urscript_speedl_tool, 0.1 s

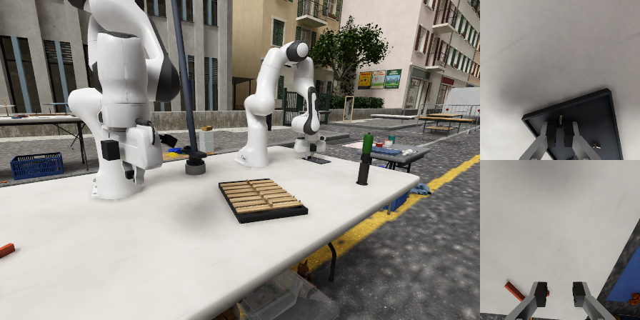R -232 164 487, 0 100 0, 74 0 -67, 30. L 442 339 1424, 0 100 0, 98 0 21, 9. Camera 355, 0 25 97, 100 -2 0

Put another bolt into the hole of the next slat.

speedl(in_tool([0.000, 0.000, 0.000, 0.00, 0.00, 0.00]), a=5) # right
rq_move(160) # right
speedl(in_tool([0.000, 0.000, 0.000, 0.00, 0.00, 0.00]), a=5) # left
rq_move(237) # left
